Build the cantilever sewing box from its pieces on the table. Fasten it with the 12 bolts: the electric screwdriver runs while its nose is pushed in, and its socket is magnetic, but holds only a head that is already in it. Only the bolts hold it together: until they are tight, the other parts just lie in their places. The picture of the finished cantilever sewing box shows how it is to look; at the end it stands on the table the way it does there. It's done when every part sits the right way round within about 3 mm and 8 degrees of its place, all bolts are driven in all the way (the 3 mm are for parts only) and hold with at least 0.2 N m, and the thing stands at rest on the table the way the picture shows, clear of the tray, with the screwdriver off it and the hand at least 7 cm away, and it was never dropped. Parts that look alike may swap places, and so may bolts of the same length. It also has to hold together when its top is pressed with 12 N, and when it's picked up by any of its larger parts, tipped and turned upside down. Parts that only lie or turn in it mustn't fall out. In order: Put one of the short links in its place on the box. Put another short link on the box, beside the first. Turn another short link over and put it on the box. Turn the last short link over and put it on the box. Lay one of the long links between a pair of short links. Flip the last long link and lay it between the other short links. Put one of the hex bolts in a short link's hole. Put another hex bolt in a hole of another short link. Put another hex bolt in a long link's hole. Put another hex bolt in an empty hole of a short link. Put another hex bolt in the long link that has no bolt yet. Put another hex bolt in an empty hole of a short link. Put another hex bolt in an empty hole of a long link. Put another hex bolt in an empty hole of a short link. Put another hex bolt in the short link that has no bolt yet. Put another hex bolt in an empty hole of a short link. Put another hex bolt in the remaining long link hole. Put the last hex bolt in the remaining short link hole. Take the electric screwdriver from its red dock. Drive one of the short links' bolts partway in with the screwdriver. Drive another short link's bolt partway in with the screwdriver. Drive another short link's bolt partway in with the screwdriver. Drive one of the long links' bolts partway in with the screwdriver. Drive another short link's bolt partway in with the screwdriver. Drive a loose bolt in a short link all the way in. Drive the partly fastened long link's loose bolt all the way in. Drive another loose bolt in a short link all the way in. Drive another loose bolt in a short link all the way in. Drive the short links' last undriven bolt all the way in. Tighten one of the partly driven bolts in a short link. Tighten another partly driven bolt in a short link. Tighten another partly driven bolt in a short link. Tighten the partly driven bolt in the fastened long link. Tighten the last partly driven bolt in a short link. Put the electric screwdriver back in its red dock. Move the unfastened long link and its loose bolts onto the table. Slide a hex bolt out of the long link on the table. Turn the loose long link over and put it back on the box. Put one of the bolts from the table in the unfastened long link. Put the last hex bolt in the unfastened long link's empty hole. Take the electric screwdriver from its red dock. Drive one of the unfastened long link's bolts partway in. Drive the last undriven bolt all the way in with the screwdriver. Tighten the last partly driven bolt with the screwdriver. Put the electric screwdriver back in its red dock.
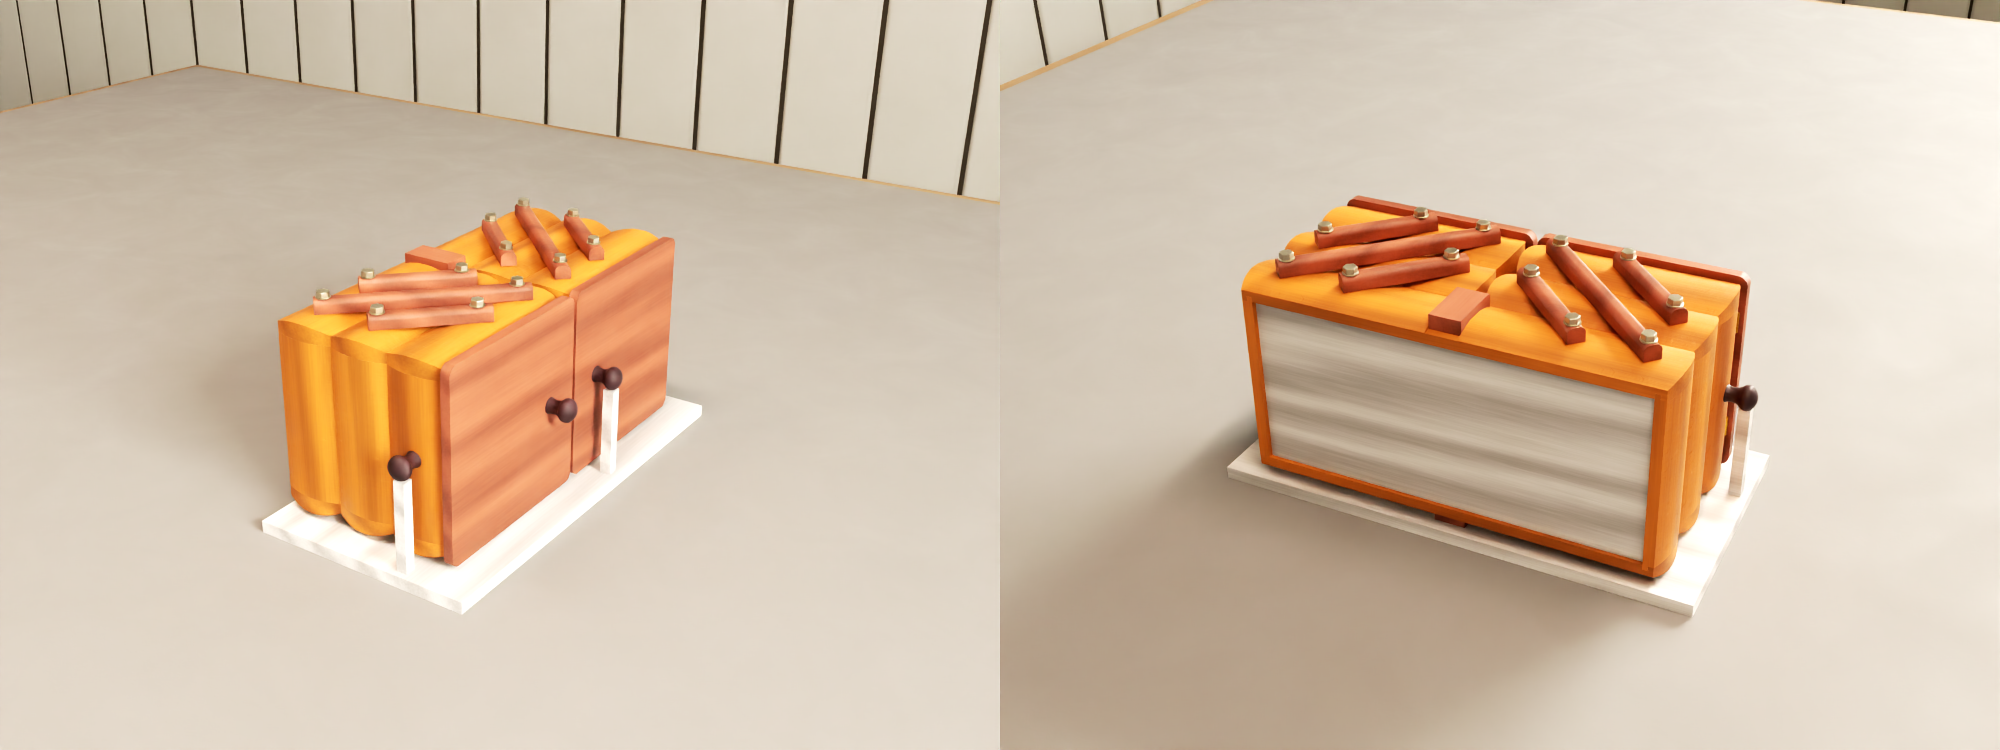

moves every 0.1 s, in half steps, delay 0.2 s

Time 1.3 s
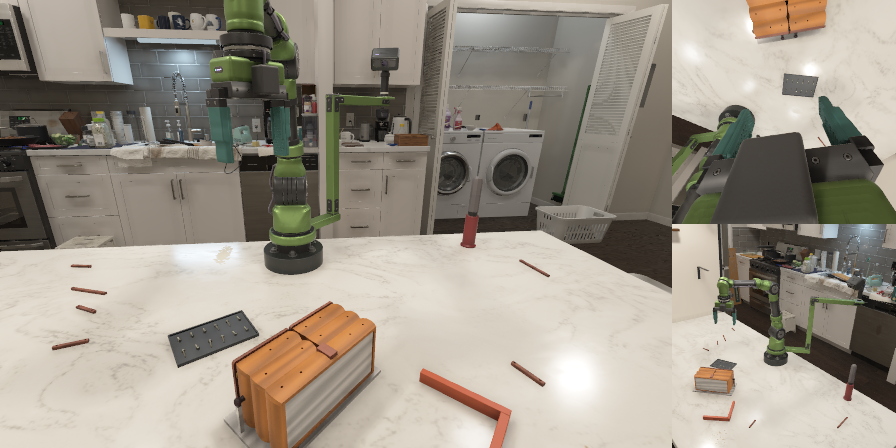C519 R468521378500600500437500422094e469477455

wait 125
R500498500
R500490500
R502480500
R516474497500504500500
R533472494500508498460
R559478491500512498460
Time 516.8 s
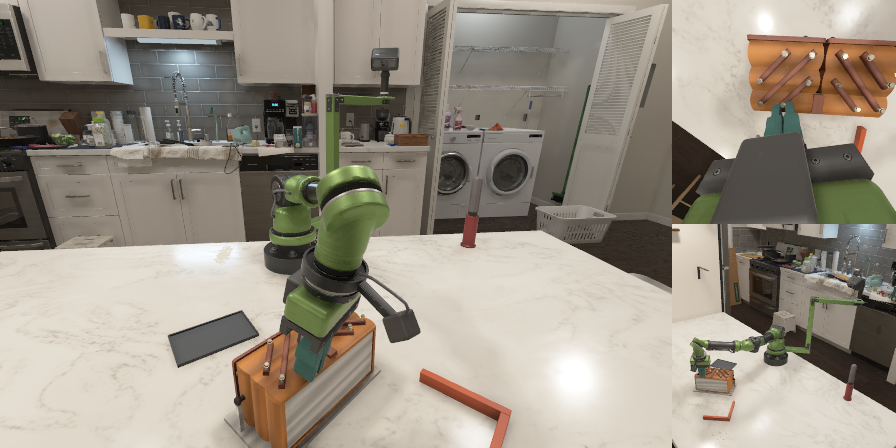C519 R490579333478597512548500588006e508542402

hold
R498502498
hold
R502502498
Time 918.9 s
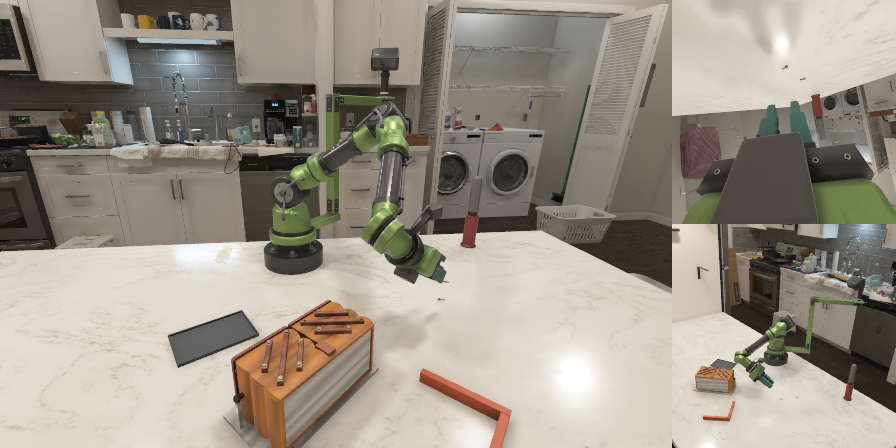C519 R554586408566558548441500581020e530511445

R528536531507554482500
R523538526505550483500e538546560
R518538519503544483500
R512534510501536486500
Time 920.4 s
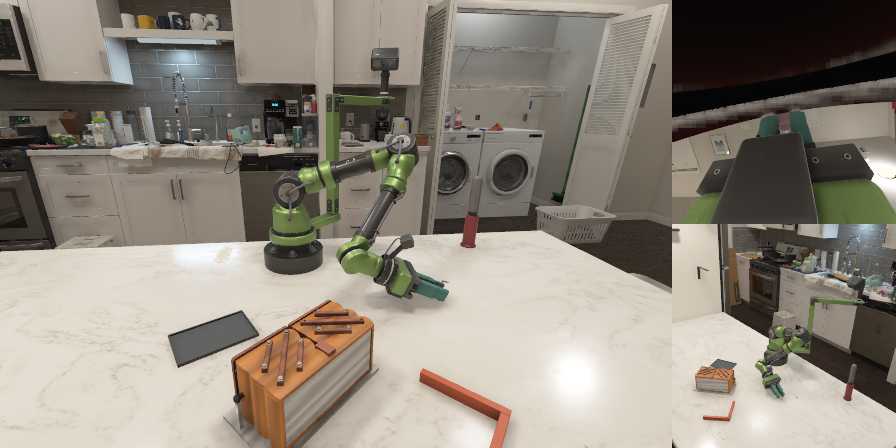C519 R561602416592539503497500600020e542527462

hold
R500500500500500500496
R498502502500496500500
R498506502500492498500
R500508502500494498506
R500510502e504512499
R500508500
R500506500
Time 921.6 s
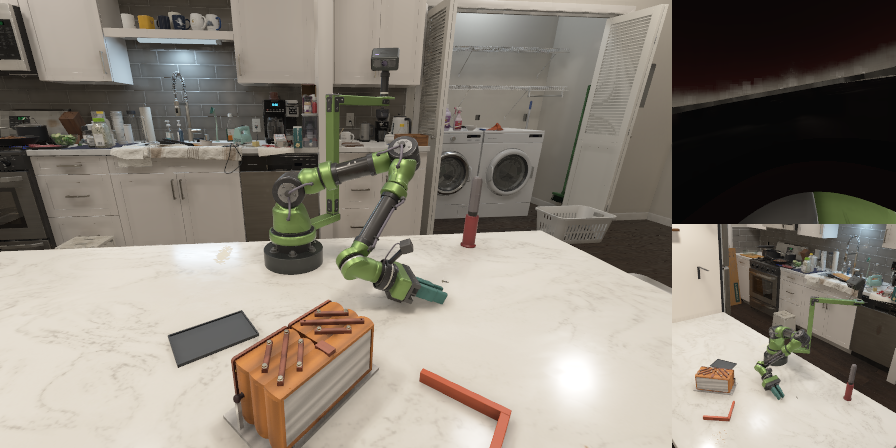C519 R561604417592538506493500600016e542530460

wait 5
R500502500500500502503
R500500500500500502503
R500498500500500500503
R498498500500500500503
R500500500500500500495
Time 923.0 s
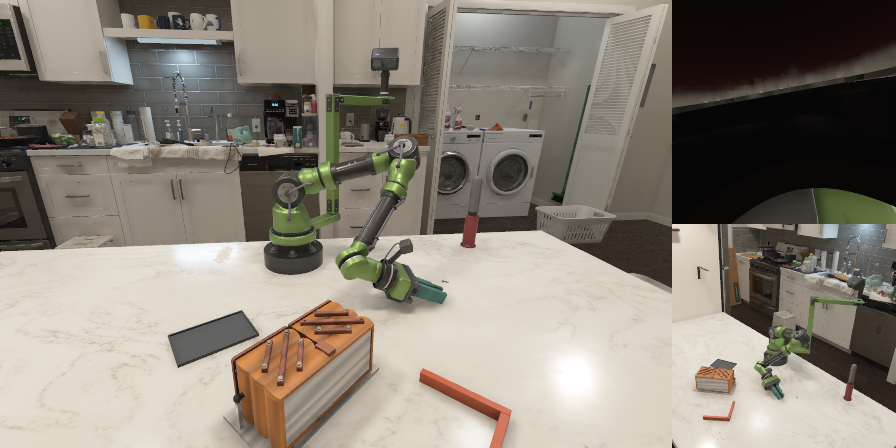C519 R561604417592539506493500600014e542530460

hold
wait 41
R500500500
R500490502
R500478500500498502500
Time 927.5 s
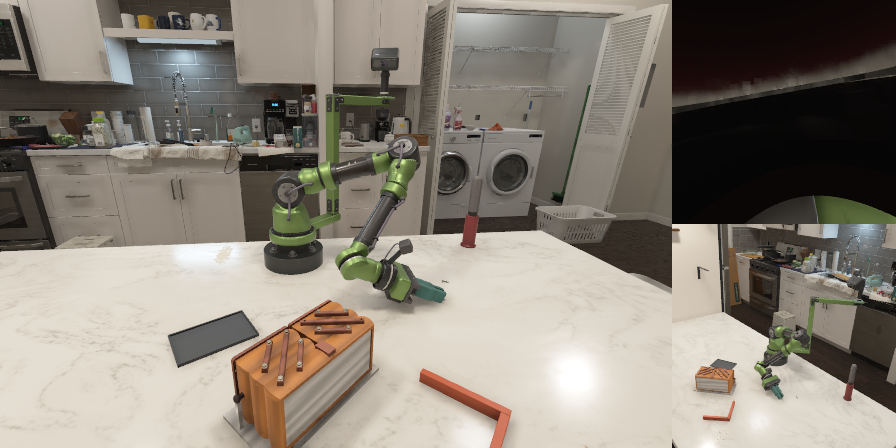C519 R561604417592538506494500600006e542530459

R499462496499488506500
R494450489497478515500
R478440478494464521500
R462434468493454528500
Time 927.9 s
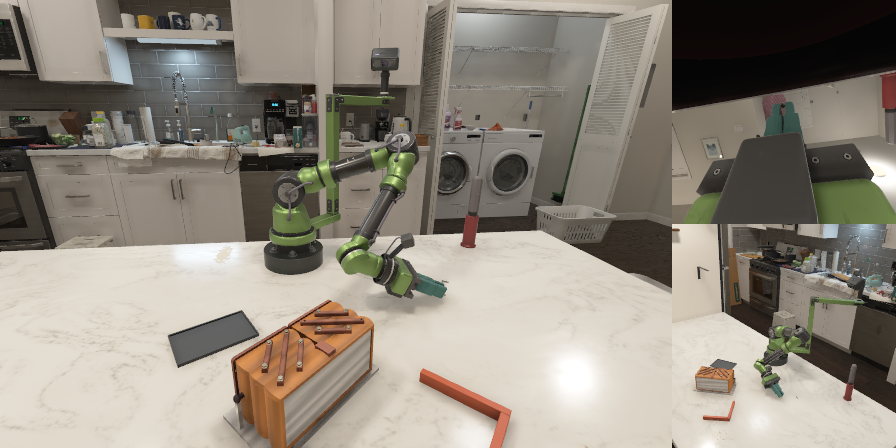C519 R561598416590542512487500599006e539522460

R448438459489450530500e457442453
R440448452487450529500
R436456451483448528500
R432462450480448526500
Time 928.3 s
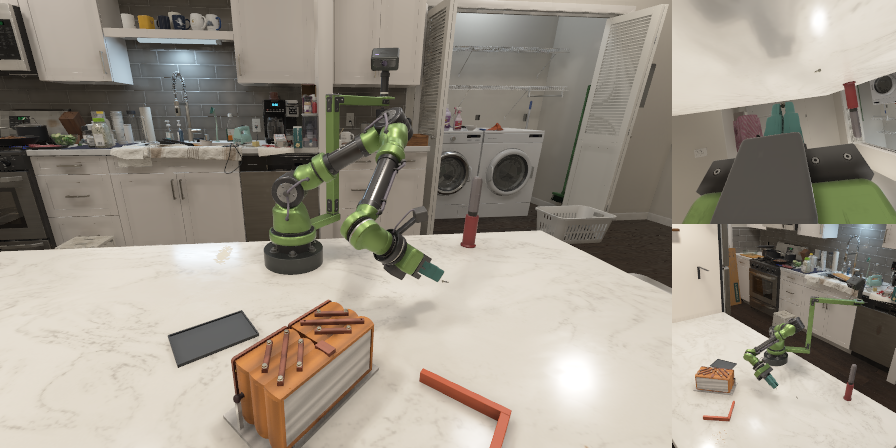C519 R553586410574558533459501591006e533512454

R432468450478450524500e467478463
R433472447476450523500
R431474446473450521500
R429478444473450517500
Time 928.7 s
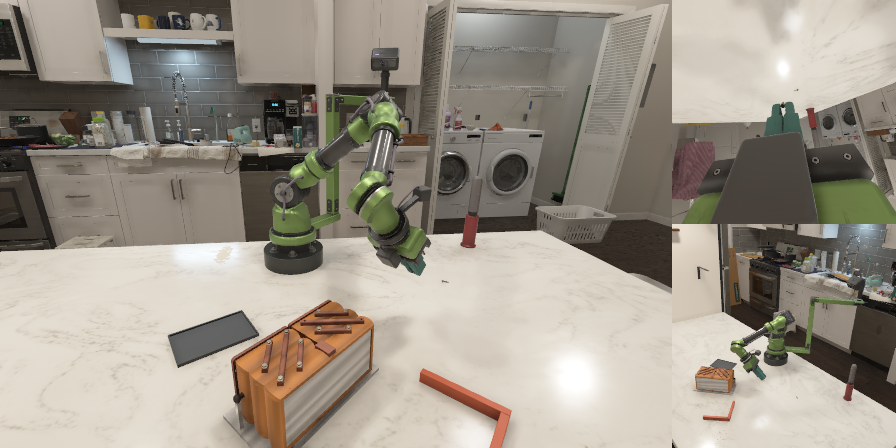C519 R537577397541578546424501565006e522503442

R429480444472450513500e481492483
R431482444470450512500
R433484445467450508500
R433486445467450506500
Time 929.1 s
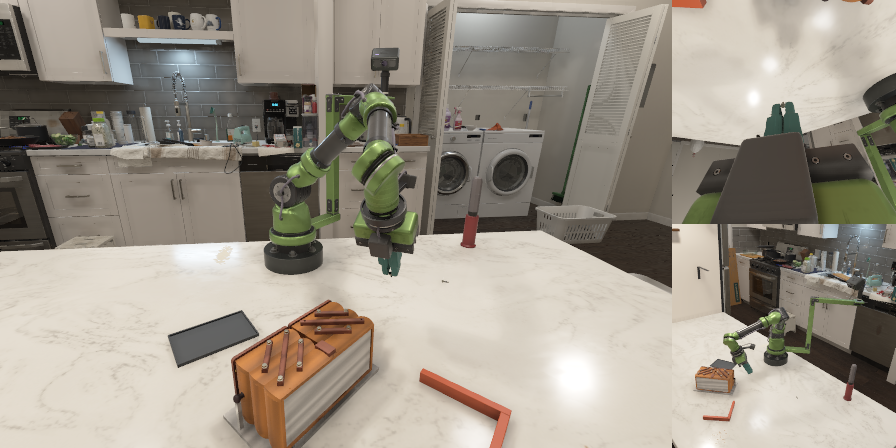C519 R523572386517590541407501537006e518501438

R433490447468450502500
R434494449467450500500e479480508
R436500449467450496500
R440502452468450494500
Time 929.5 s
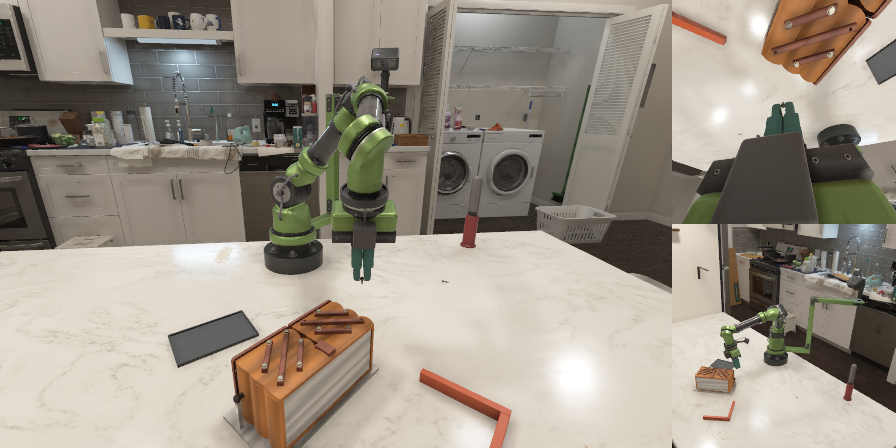C519 R508569374501598521400502498006e513497439

R445504455470450489500
R450508459471450487500
R457512467473456487500
R469516477479464488500
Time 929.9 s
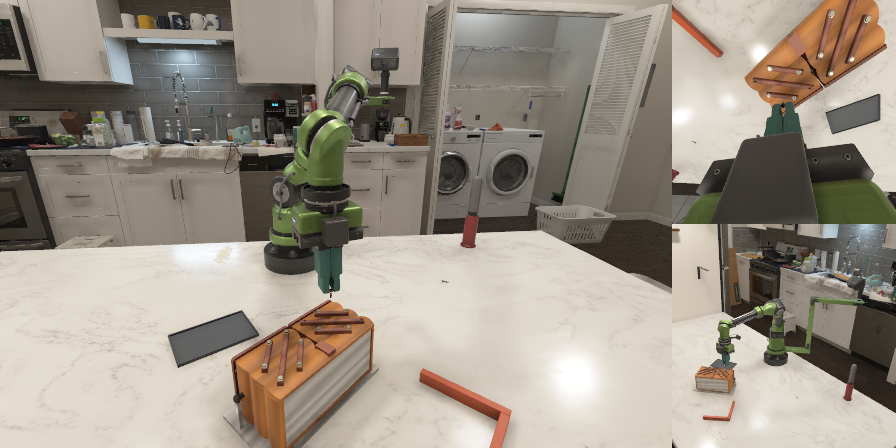C519 R494570363505600495410502456006e503490439

R483514487486474490500
R493512495491484494500
R498510498
R500508500
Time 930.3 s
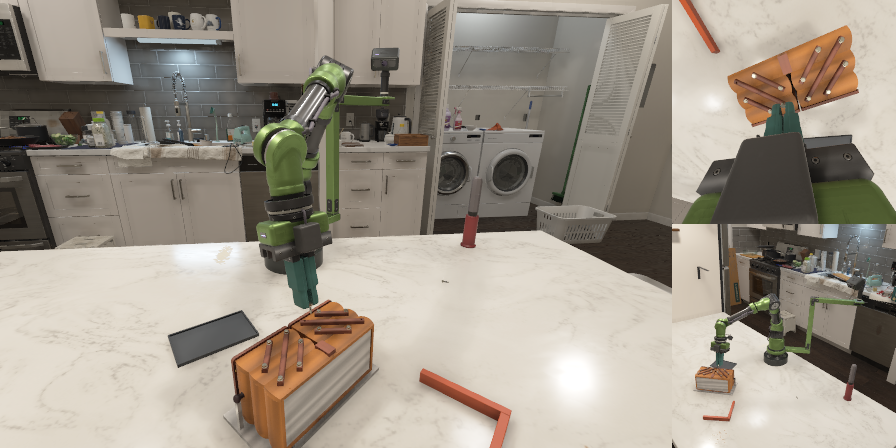C519 R488573358516597483424502435006e496487438

R500504500500500500500e508506497
hold
hold
hold
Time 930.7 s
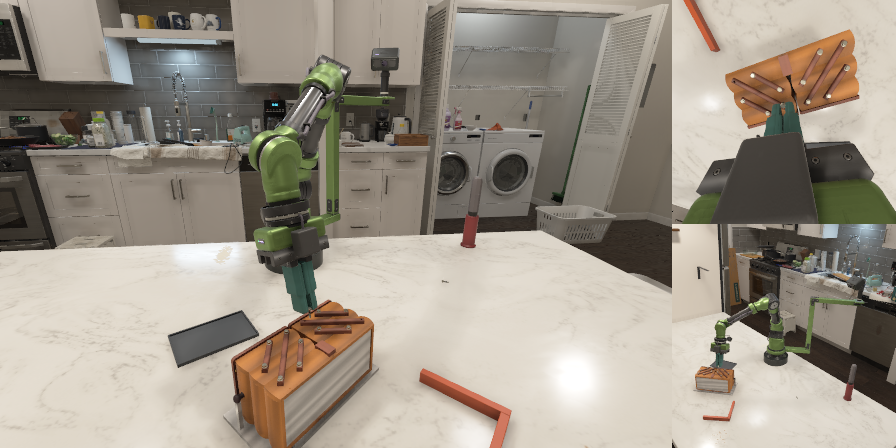C519 R488574358517597482425501434006e496488437

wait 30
R496502503
R493504507
R492506510
R492508510
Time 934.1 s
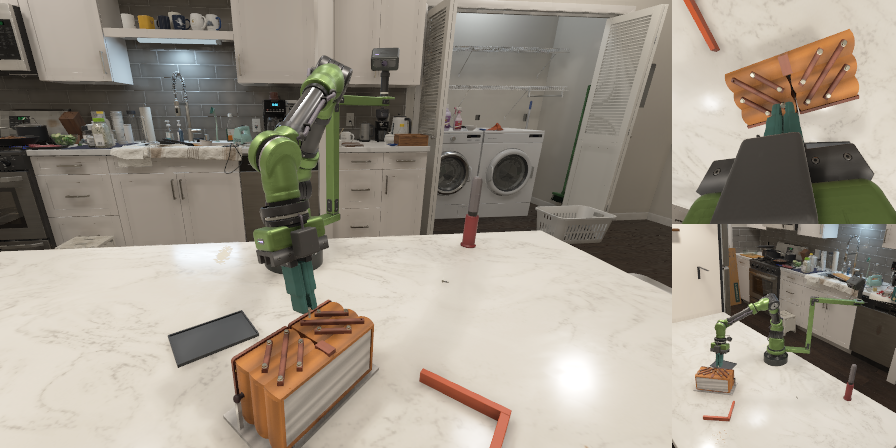C519 R487574358517597483425501434006e496488437

R493508507
R497508505
R498508502
R498508500
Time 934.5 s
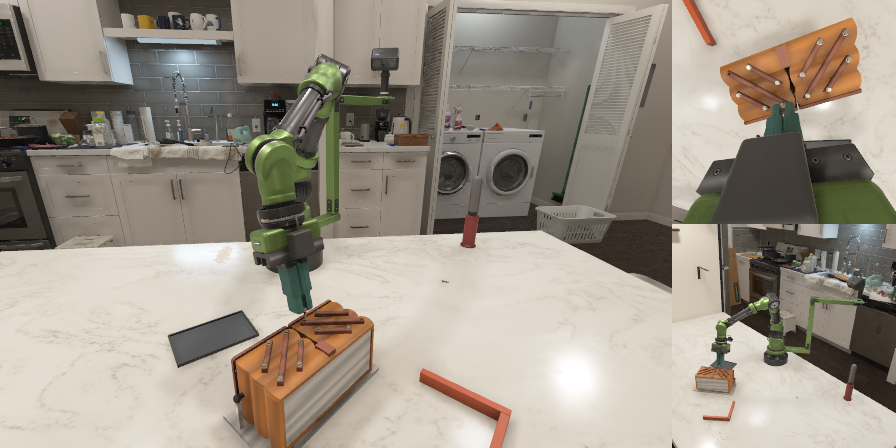C519 R486576360517597482425501434006e496487438

R500506500
hold
R500500502
hold
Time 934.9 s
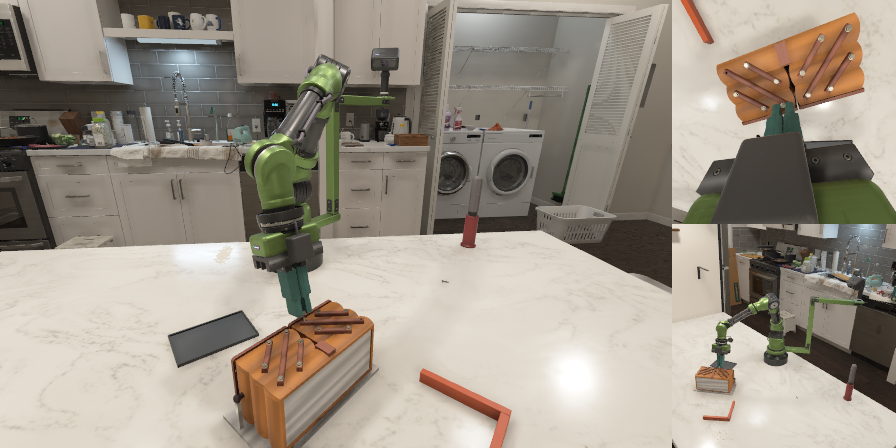C519 R486578360517597483425501434006e496487437

R498500498
R499500496
hold
R504500499
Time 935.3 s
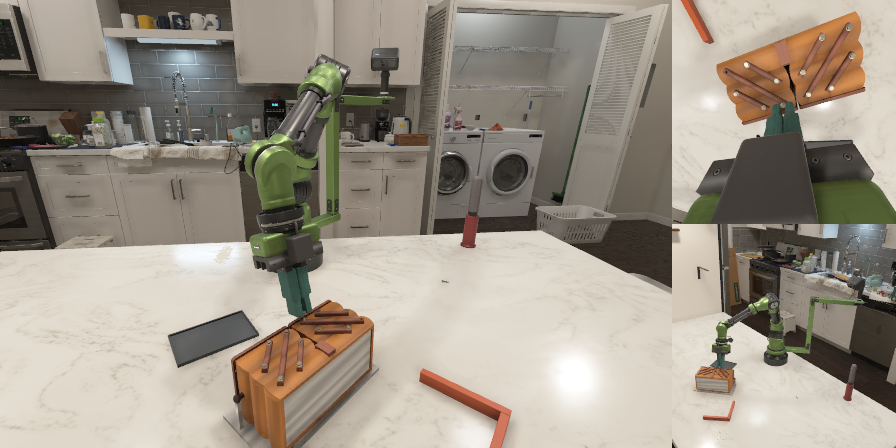C519 R485578360517597483425501434006e496487437

R504502501
R503502504
R499500504
R494498503
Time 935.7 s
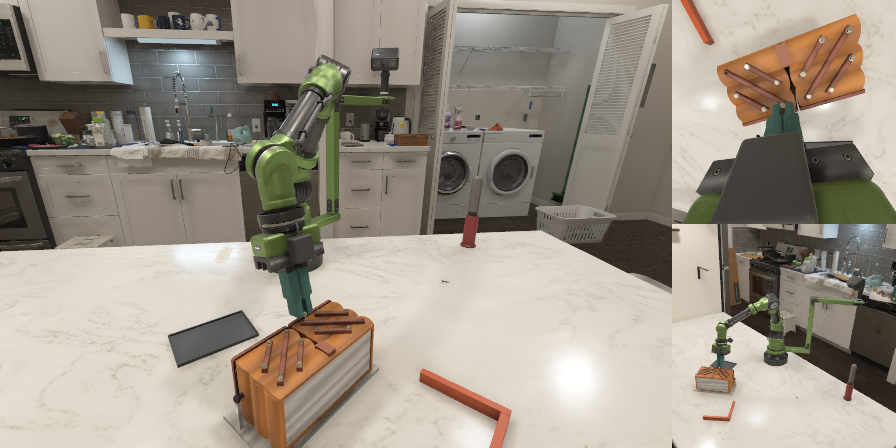C519 R486578360517597483425501434006e496487437

R496500499
R497502494
hold
R502500500
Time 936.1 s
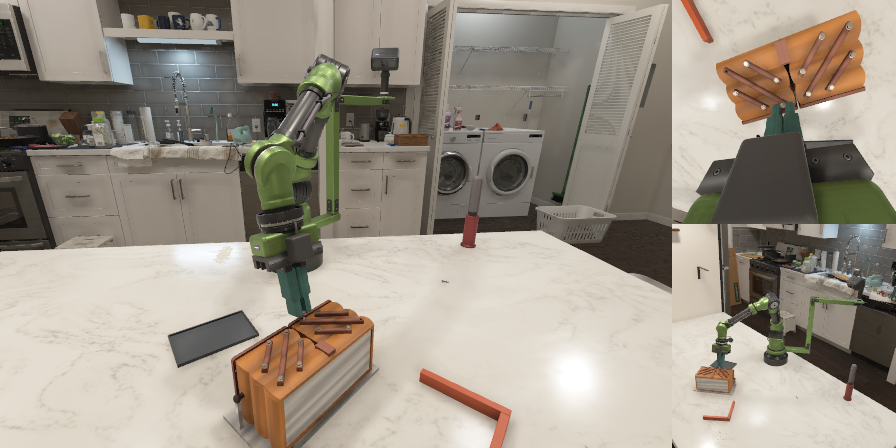C519 R485578361517597483425501434006e496487437

hold
hold
hold
hold
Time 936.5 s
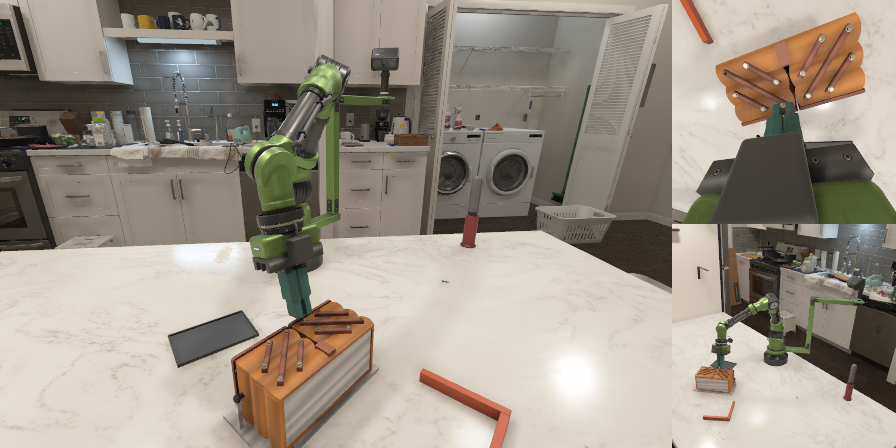C519 R485578360517597483425501434006e496487437

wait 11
R500502500
R500504500
R500504500
R500504500
R500504500
R500504500
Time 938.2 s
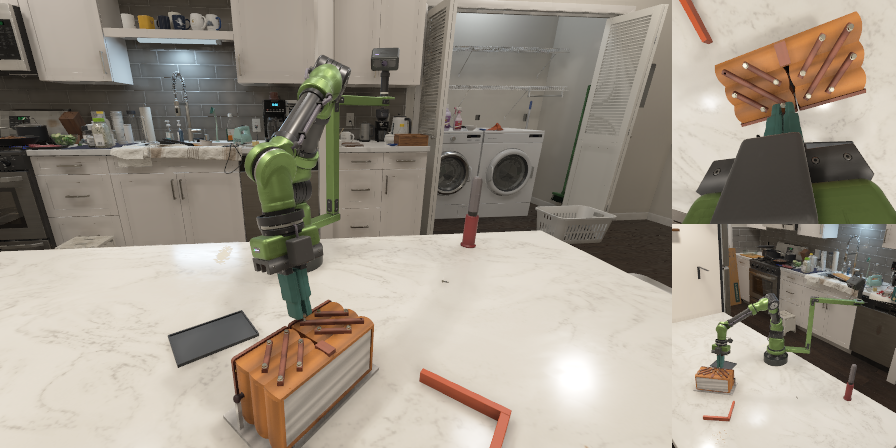C519 R486579360517597482425501434006e496488437

hold
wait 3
R498502500
hold
hold
